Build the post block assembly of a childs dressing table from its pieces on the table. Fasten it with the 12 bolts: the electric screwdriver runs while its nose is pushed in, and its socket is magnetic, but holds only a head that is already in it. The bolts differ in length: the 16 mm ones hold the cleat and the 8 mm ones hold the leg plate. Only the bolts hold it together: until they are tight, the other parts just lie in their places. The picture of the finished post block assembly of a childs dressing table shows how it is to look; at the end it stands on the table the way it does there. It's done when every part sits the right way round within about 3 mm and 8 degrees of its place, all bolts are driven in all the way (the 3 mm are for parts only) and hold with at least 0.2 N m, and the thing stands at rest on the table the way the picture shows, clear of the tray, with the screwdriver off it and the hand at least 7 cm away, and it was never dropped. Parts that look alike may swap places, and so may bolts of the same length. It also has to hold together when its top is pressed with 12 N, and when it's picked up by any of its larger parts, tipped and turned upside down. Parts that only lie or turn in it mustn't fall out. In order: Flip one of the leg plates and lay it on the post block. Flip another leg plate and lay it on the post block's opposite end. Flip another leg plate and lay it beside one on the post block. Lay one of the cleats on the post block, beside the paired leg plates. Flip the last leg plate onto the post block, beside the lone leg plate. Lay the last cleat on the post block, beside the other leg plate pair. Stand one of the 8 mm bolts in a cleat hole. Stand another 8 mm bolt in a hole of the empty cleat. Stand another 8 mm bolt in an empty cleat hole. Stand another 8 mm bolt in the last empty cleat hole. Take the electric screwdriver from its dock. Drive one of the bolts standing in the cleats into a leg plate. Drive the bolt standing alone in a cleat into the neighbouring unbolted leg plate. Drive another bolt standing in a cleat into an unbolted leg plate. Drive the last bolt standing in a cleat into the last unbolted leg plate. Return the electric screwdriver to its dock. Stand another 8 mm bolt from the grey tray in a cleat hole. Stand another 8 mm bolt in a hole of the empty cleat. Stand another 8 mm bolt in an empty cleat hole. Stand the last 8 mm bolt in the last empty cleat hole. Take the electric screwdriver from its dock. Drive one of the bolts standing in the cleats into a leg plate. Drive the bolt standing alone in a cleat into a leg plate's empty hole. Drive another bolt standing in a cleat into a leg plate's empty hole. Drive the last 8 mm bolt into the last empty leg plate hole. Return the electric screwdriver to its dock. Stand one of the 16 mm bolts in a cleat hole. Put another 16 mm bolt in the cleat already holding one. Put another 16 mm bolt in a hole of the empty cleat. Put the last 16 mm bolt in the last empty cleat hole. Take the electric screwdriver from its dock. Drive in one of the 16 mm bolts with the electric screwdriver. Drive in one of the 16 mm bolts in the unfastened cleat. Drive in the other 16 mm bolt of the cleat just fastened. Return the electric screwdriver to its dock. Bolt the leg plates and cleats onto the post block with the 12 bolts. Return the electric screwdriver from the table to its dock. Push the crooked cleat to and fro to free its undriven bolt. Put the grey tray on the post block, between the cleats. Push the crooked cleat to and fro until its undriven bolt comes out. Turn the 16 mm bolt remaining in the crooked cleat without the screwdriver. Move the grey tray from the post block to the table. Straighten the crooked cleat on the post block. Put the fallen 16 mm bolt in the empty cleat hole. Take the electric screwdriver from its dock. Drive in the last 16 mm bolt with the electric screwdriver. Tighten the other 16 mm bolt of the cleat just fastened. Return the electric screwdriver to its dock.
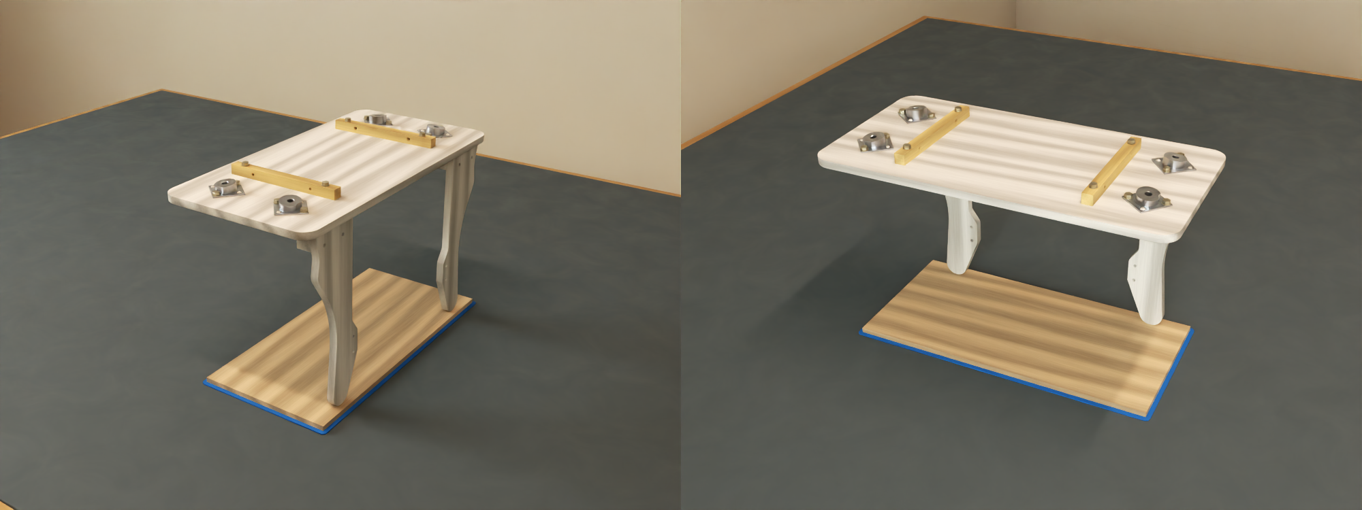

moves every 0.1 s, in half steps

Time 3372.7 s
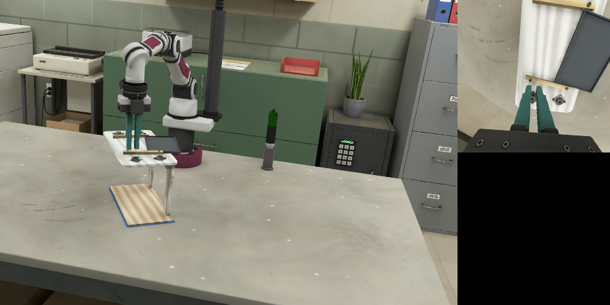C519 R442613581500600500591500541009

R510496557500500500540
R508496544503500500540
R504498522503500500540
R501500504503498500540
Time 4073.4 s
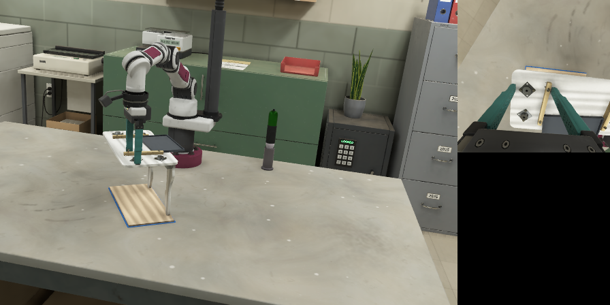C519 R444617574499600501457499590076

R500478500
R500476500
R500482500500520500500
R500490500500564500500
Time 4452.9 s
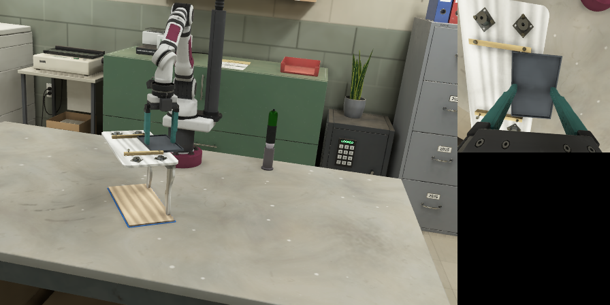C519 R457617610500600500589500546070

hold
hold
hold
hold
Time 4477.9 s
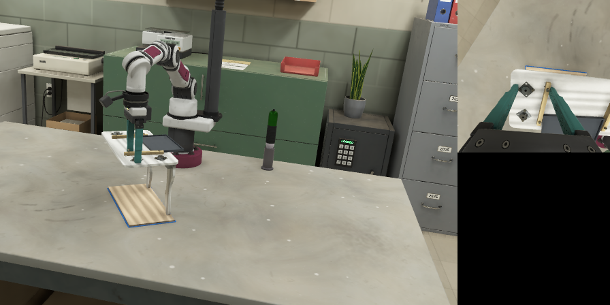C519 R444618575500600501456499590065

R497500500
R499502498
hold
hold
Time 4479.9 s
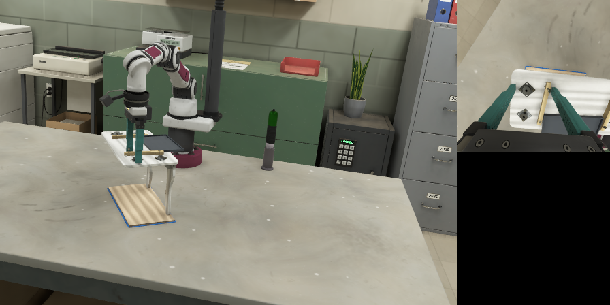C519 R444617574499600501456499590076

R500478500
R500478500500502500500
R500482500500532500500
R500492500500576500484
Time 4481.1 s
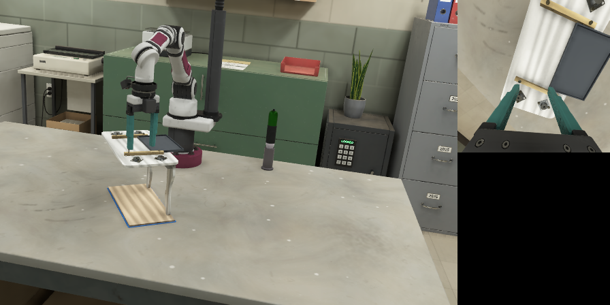C519 R448613584499600500576500565060

R532500586502522499500
R534500587502522499500
R536498585503522500500
R536498585504522499500
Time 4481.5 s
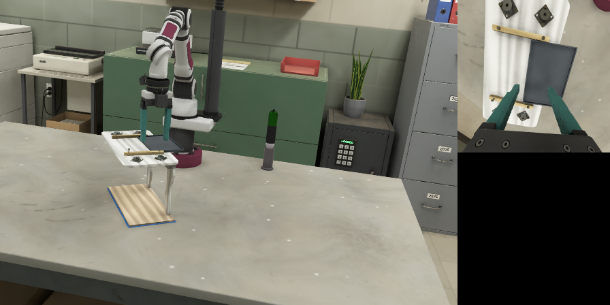C519 R455613604499600499586501550060

R526498565503516498500
R513500530
R503506508
R500514500
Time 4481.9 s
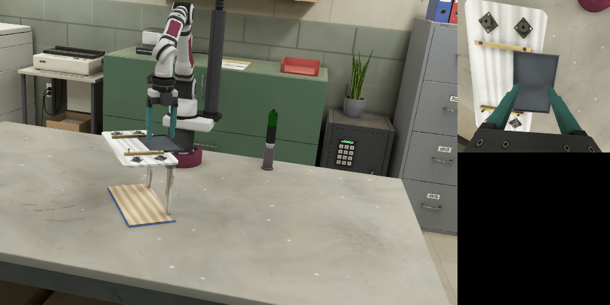C519 R458614610500600500589500546060

R499516498
R499516498
R500512500
R500510500
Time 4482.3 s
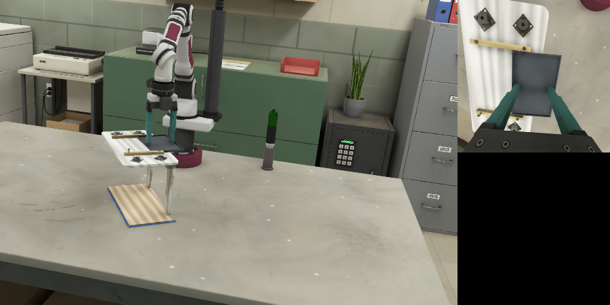C519 R458617610500600500589500546060

R500506500
hold
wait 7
R498500501
R498500501500500500520
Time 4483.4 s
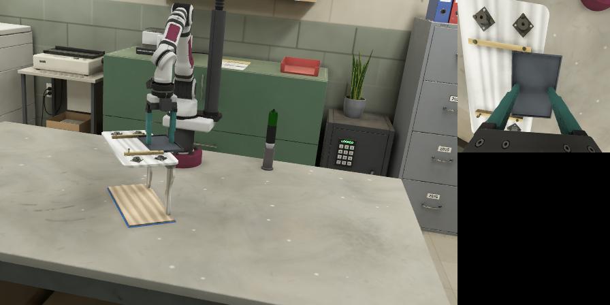C519 R457617610500600500589500546060

hold
hold
hold
hold
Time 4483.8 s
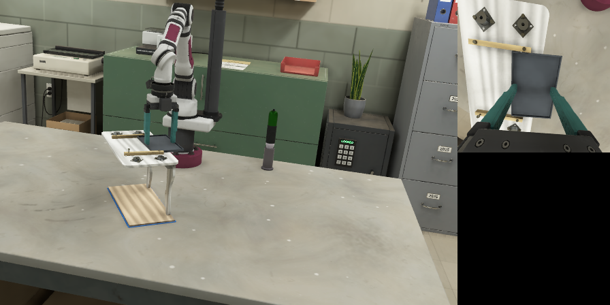C519 R457617610500600500589499546070

hold
hold
hold
hold
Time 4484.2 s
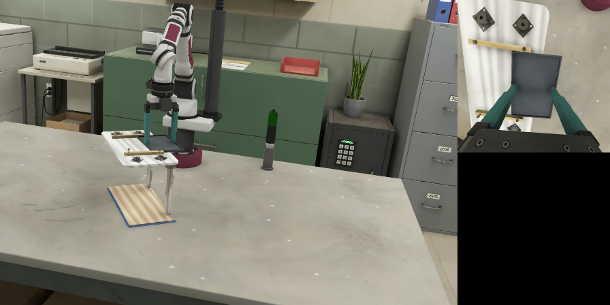C519 R457617610500600500589499546070

hold
hold
hold
hold
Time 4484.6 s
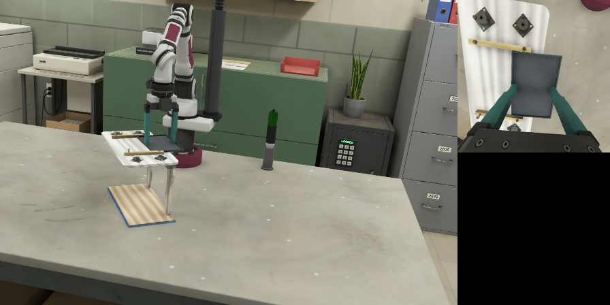C519 R457617610500600500589499546070

hold
hold
hold
hold
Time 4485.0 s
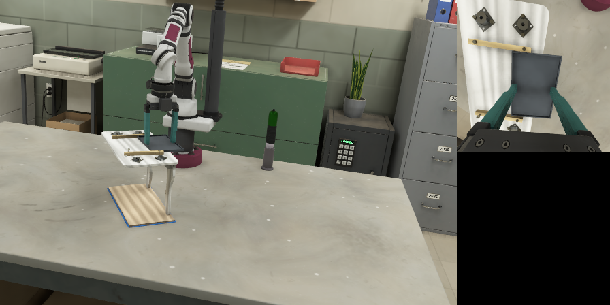C519 R457617610500600500589499546070

hold
hold
hold
hold
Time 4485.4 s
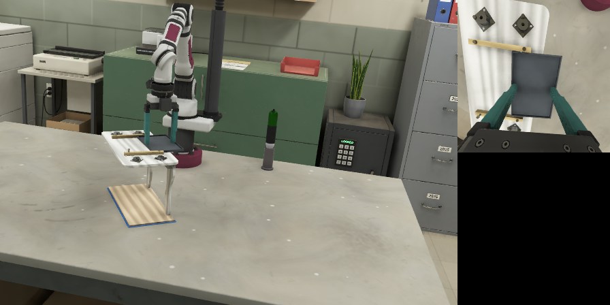C519 R457617610500600500589499546070

hold
hold
hold
hold
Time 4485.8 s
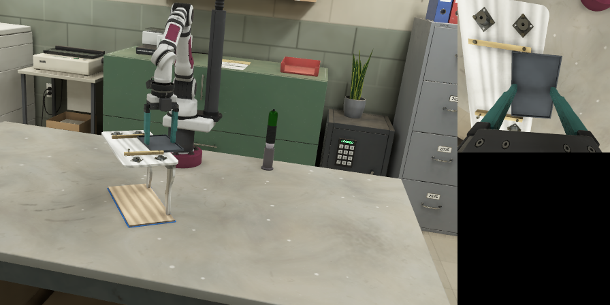C519 R457617610500600500589499546070

hold
hold
hold
hold
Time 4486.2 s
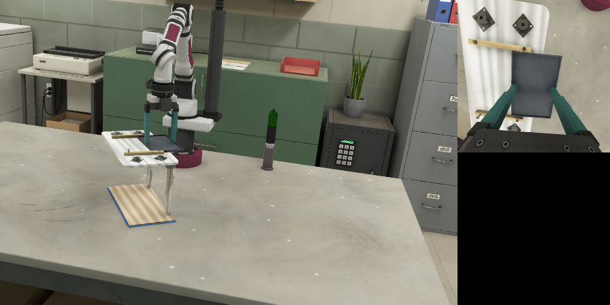C519 R457617610500600500589499546070

hold
hold
hold
hold
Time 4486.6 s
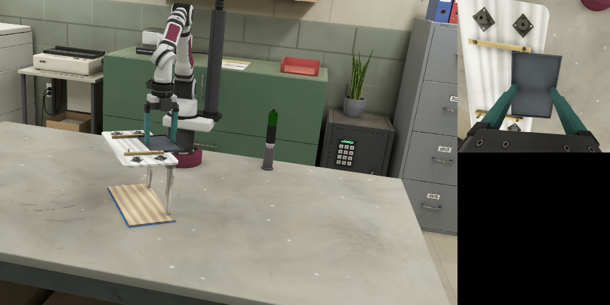C519 R457617610500600500589499546070

hold
hold
hold
hold
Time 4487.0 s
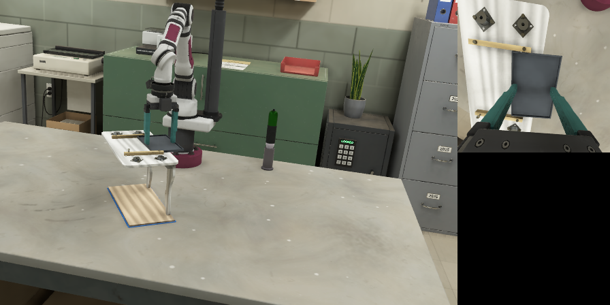C519 R457617610500600500589499546070

hold
hold
hold
hold
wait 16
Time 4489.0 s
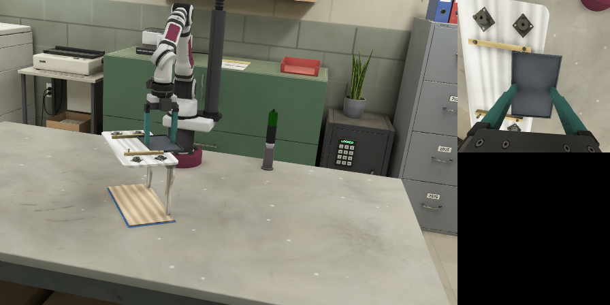C519 R457617610500600500589499546070

hold
hold
hold
R499498498500496500500
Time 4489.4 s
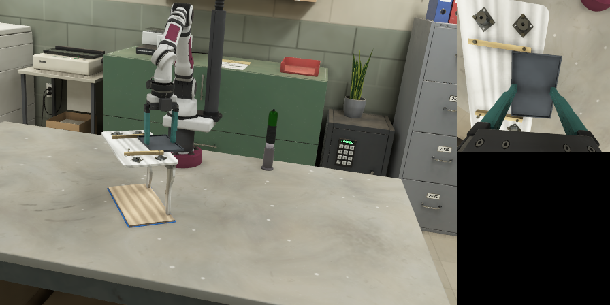C519 R457617610500600500589499546070

R496498498500494500500
R495498496500492500500
R493498498500490500500
R494498499500492500500
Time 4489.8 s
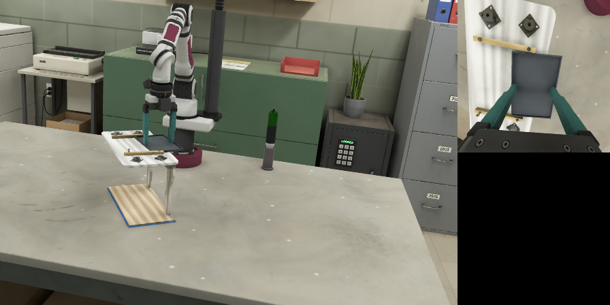C519 R456617610500600501586499551070

R494500499500492500500
hold
hold
hold
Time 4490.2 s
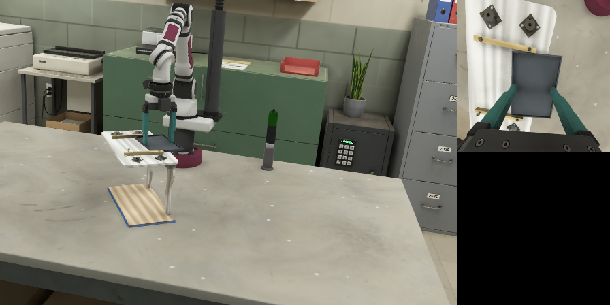C519 R456617610501600501586499551070

hold
hold
hold
hold
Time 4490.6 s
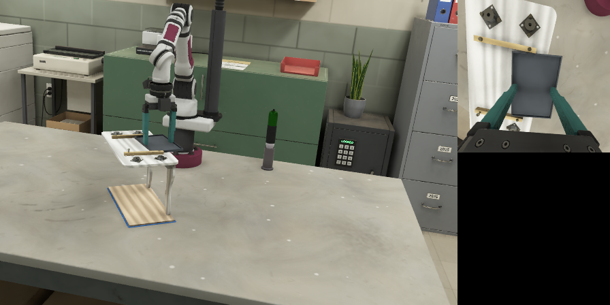C519 R456617610501600500586499551070

hold
hold
hold
hold
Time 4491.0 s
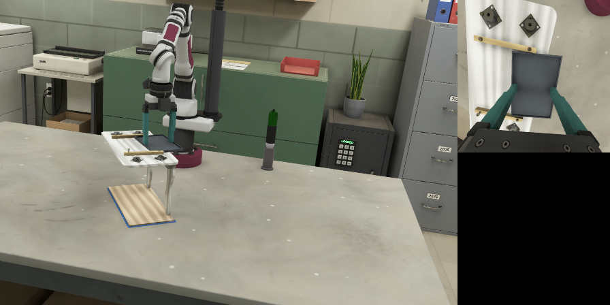C519 R456617610501600500586499551070

hold
R494500499500492500490
hold
R497500500500494500500
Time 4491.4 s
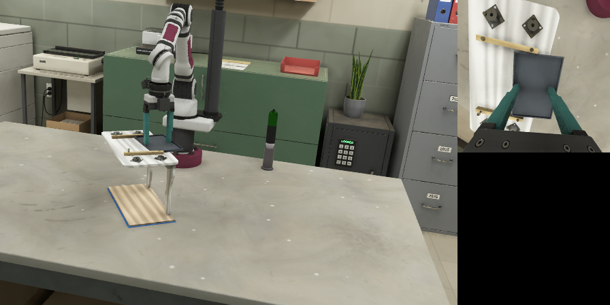C519 R455617609501600500585499553060

hold
R500496500
R500488500
R501482502
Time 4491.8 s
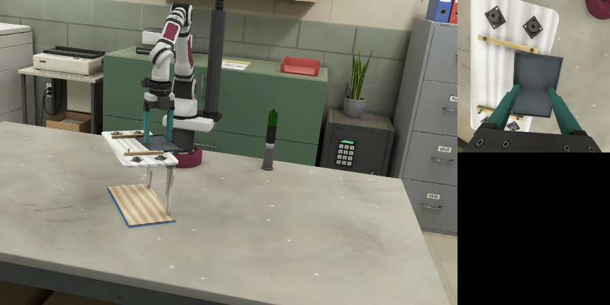C519 R456616610500600500584499554060

R501478502
R500480500500486500500
R500490500500446500500
R500498500500408500460
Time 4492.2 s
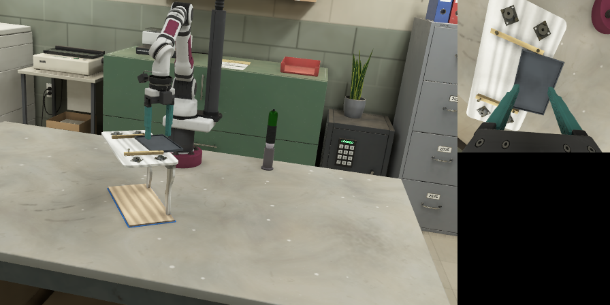C519 R456612610500600501568499573060

R500502500500390500460
R499500498498388501460
R500500500498388501460
R496500491500398500469
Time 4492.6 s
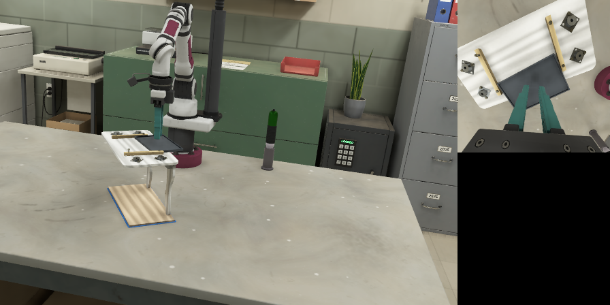C519 R456612609500600501494499600020

R483500460500426500500
R470500433500456500500
R464500422498470501500
R464500422498472501500
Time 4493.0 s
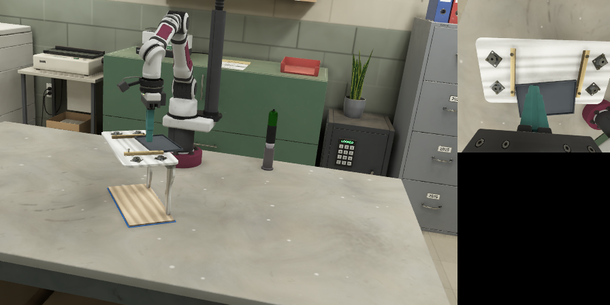C519 R450612596500600502462498592000

R466502421498472501500
R465502419497472500500
R465502416497472500500
R470502425498476501500
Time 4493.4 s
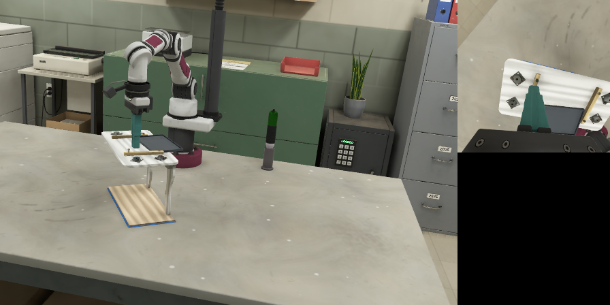C519 R443612579500600502443498582000

R482502456
R492504483
R496512495497500500500
R499518498
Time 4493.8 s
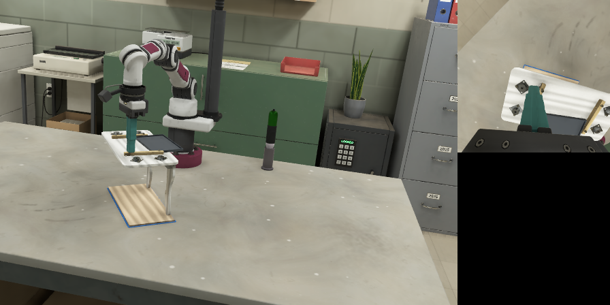C519 R442614576499600501441498580000

R500516500
R502512499498500501500
R502508499
R500506500
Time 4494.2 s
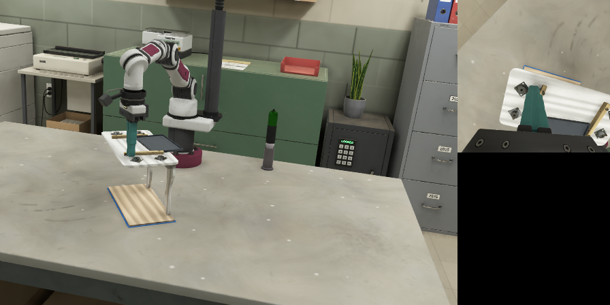C519 R442617576499600501441499580000

R500504500
hold
hold
hold
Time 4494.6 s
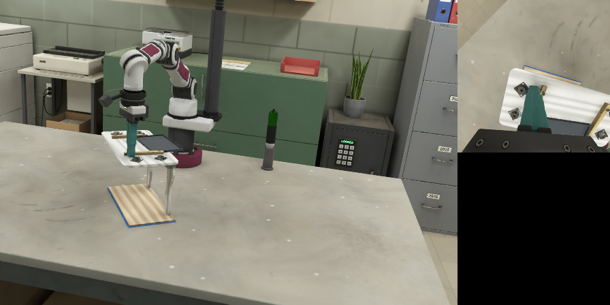C519 R442617576499600501441499580000

hold
hold
hold
R500500500500500500528
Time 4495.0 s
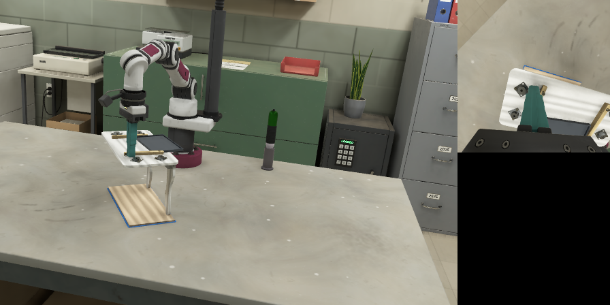C519 R442617576499600501441499580000

hold
hold
R498500501
hold
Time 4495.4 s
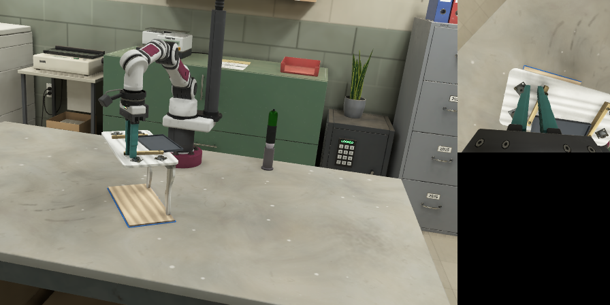C519 R442617576499600501442499581015

hold
hold
hold
hold
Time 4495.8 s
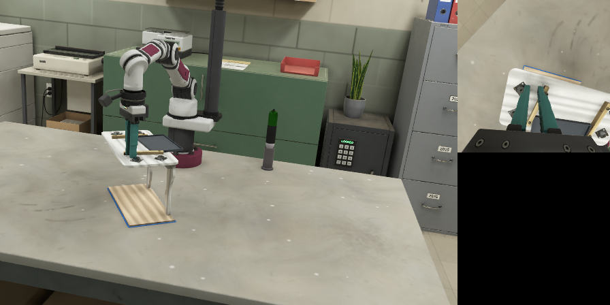C519 R442617576499600501442499581015

hold
hold
hold
hold
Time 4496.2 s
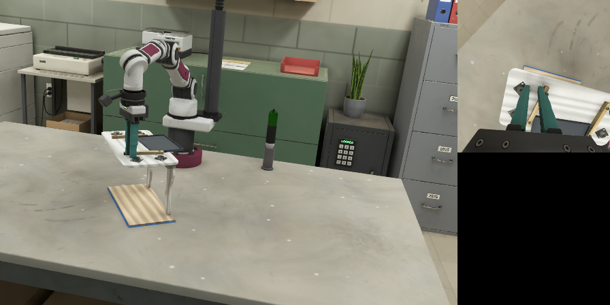C519 R442617576499600501442499581016

hold
hold
hold
hold
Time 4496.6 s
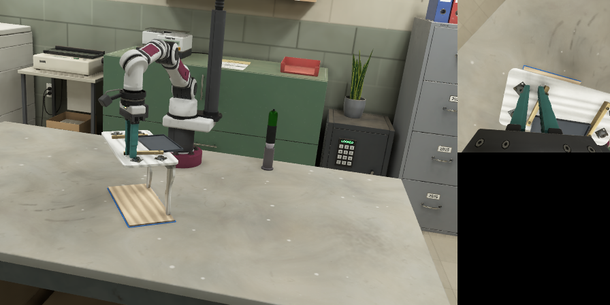C519 R442617576499600501442499581017

hold
hold
hold
hold
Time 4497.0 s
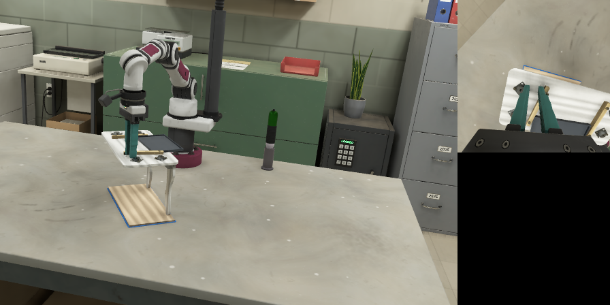C519 R442617576499600501442499581017

hold
hold
hold
hold
